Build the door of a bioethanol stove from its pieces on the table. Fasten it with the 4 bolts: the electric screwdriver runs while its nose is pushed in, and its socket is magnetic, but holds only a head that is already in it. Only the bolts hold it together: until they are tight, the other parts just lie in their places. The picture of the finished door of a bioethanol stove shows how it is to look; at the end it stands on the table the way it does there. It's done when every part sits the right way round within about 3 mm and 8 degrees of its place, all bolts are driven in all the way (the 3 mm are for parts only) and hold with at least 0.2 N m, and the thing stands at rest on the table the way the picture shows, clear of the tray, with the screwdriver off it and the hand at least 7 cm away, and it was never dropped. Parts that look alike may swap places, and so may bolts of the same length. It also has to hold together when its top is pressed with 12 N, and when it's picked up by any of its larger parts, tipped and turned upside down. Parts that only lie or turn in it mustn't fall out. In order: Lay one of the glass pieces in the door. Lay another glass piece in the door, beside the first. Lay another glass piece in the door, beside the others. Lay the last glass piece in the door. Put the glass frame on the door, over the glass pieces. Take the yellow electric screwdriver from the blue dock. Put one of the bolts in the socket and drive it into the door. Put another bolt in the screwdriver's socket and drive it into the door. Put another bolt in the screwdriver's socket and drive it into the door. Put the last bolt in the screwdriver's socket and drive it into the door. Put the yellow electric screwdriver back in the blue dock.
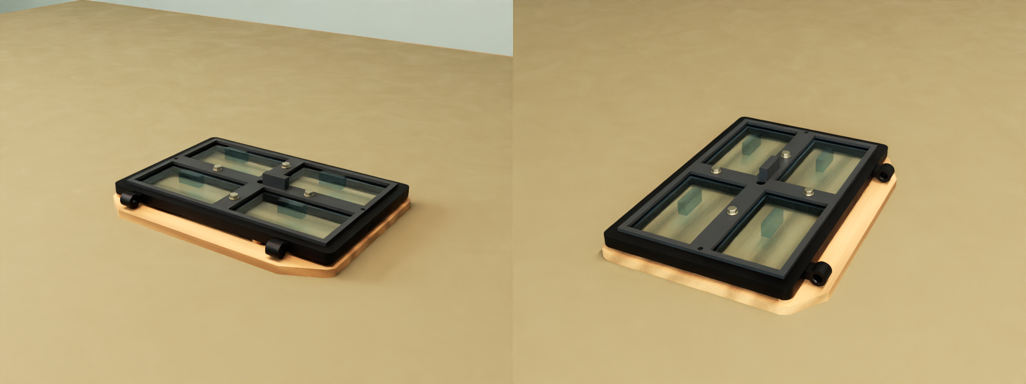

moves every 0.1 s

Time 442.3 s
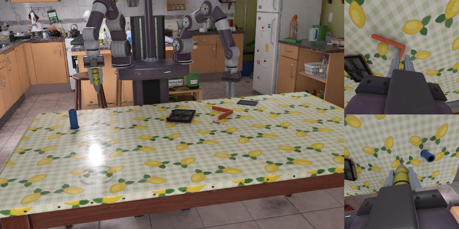C519 R403592636502600499402501481036e415497694 L577625680500600500587500450017e552510710

R445494500
R446494502499500501500
R450494503
R454494504
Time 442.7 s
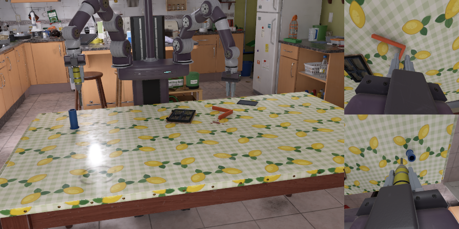C519 R380591637502600498402501481036e405499693 L577625680500600500587500450017e552510710

R462495504
R471496503e486500496
R484497502 Le500500499
R494498502e497498498
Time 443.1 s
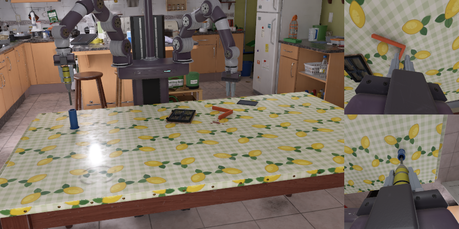C519 R370590637501600498402501481036e399500692 L577626680500600500587500450017e553510710

Le498502501
Re500498499
hold
hold
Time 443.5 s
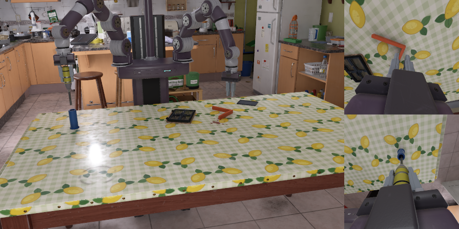C519 R370590638501600498402501481036e399499692 L577625680500600500587500450017e553510710

hold
hold
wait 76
R500500501
R501504501
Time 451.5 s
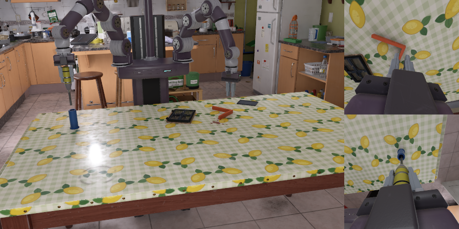C519 R370590637501600498402500481036e399500692 L577625680500600500587500450017e553510710

R501512501
R501521501
R501528501
R501534501
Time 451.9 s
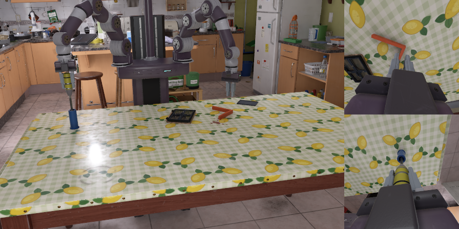C519 R370599637501600498402501481036e397503689 L577625680500600500587500450017e553510710

R500535502
R500532502
R500523502
R500514501
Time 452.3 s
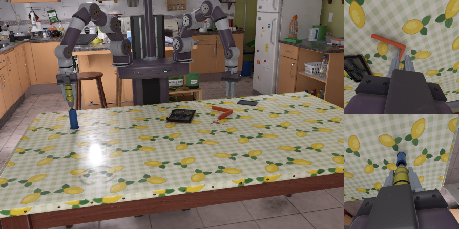C519 R370614637501600499402501481036e395510684 L577625680500600500587500450017e553510710

R500506501
R501502501
hold
hold
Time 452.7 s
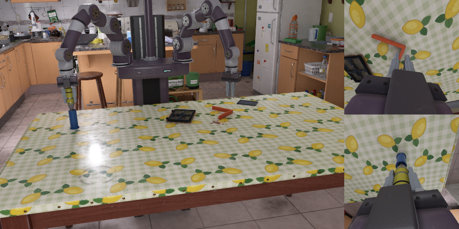C519 R370616637501600498402500481036e394511683 L577625680500600500587500450017e553510710

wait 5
R500499502
R501500502
R501501502
R500502501
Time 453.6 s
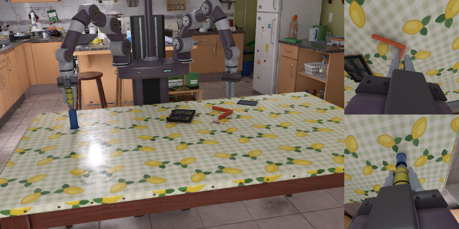C519 R370617638501600498402500481036e394511683 L577625680500600500587500450017e553510710

R500503501
R500502501
R501502501
R500502501
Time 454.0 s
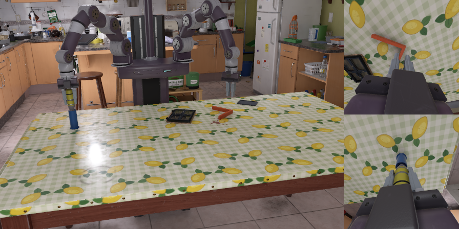C519 R370618638501600498402501481036e394512682 L577625680500600500587500450017e553510710

hold
hold
hold
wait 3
R499500501500500501528
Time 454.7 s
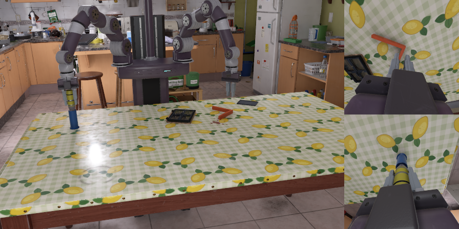C519 R371619638501600498402501481036e394513682 L577625680500600500587500450017e553510710

hold
hold
hold
R501497501
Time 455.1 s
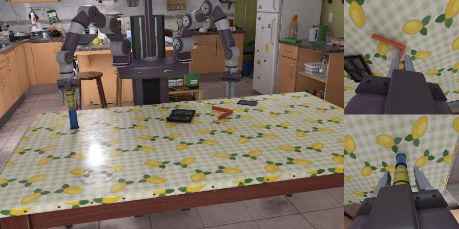C519 R370619638500600498402500481064e394513682 L577625680500600500587500450017e553510710

R501493501
R500486501
R499479501
R499471501
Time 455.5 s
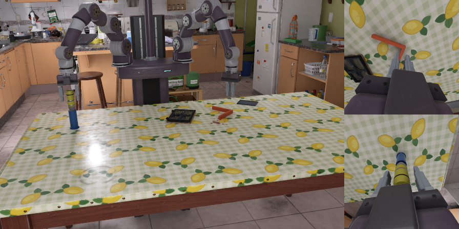C519 R370612637500600498402500481064e395510684 L577625680500600500587500450017e553510710

R500463501
R501461501
R500464501
R500472501
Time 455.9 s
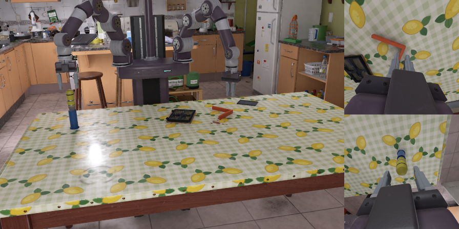C519 R370597638500600498402500481064e398503689 L577625680500600500587500450017e553510710

R500480500
R500488501
hold
hold
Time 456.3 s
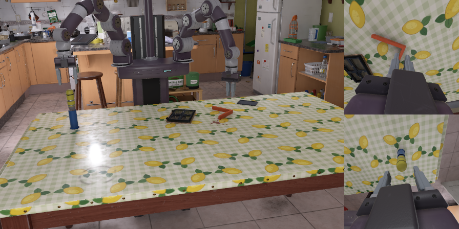C519 R370593638500600498402500481064e399501691 L577625680500600500587500450017e553510710

hold
hold
hold
hold
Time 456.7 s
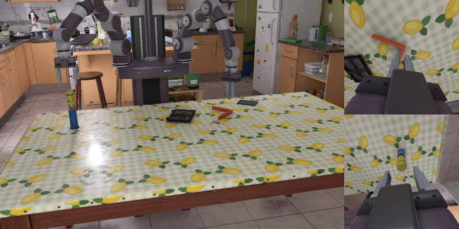C519 R370593638500600498402500481064e399501691 L577625680500600500587500450017e553510710

hold
hold
hold
hold
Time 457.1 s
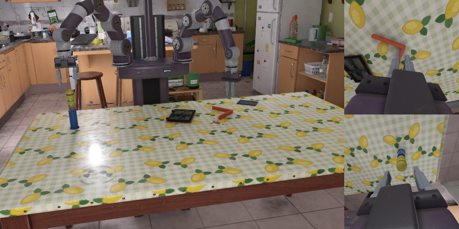C519 R370593638500600498402500481064e399501691 L577625680500600500587500450017e553510710

done
